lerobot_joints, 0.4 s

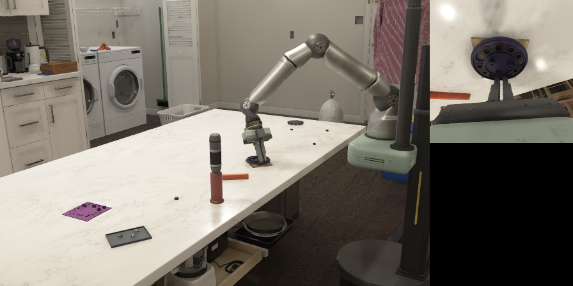R joints -41 48 -3 89 36 60 48, 398 423 30, -43 27 -86, -54 -84 0, 6. Torso joints 443. Base. Camera -461 1952 604, 56 -78 -28, -82 -57 -3
{"j1.pos": -41.1, "j2.pos": 47.9, "j3.pos": -3.4, "j4.pos": 89.0, "j5.pos": 36.5, "j6.pos": 59.8, "j7.pos": 47.7, "grip.pos": 5, "t1.pos": 443.0, "forward.pos": 0.0, "left.pos": 0.0, "turn_left.pos": 0.0}

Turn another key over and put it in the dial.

{"j1.pos": -41.3, "j2.pos": 46.8, "j3.pos": -3.6, "j4.pos": 89.5, "j5.pos": 36.1, "j6.pos": 59.9, "j7.pos": 48.1, "grip.pos": 7, "t1.pos": 443.0, "forward.pos": 0.0, "left.pos": 0.0, "turn_left.pos": 0.0}
